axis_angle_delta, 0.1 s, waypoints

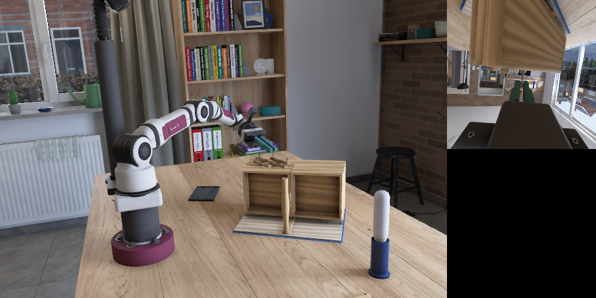R 453 164 203, 20 -95 -25, 98 21 -2, 6. Camera -18 -1036 523, 24 94 -23, 96 -26 -6

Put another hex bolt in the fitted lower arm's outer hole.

position: 0.1 0.2 0.0; rotation: -0.55 -0.83 -0.03 0.3; gripper: 0.0
